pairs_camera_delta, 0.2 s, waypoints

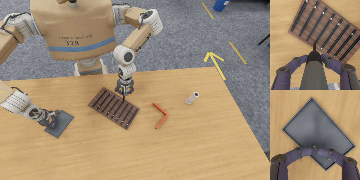R -485 197 821, -1 46 89, 30 85 -44, 5, tips 0 -11 130, 0 11 130. L -67 17 836, -12 49 86, -99 0 -14, 23, tips 0 19 145, 0 -21 146. Base. Camera 1637, 12 -49 -86

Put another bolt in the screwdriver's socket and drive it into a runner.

R: position x=+0 y=+0 z=+0 grip=-1 thumb thumb_x=+0 thumb_y=+0 thumb_z=+0 index index_x=+0 index_y=+0 index_z=+0 | L: position x=-1 y=+4 z=+11 rotation rx=+0.2 ry=+0.0 rz=+0.2 grip=-15 thumb thumb_x=+0 thumb_y=-22 thumb_z=-10 index index_x=+0 index_y=+35 index_z=-16 | base forward=+0 left=+0 turn_left=+0.0
